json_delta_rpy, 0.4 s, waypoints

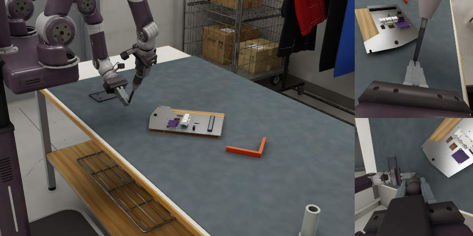R 429 -105 239, 20 49 -85, 19 -87 -46, 36. L 410 -3 64, 10 -79 -61, -99 -13 1, 2. Base. Camera -430 -1482 845, 54 71 -45, 80 -59 2

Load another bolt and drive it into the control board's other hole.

{"right": {"position": {"x": 0.1, "y": 1.0, "z": -0.3}, "rotation": {"roll": 0.4, "pitch": -0.1, "yaw": -0.1}, "grip": 0.28}, "left": {"position": {"x": 0.0, "y": -0.5, "z": 0.1}, "rotation": {"roll": -0.4, "pitch": -0.2, "yaw": 0.0}, "grip": 0.17}, "base": {"forward": 0.0, "left": -0.1, "turn_left": 0.0}}
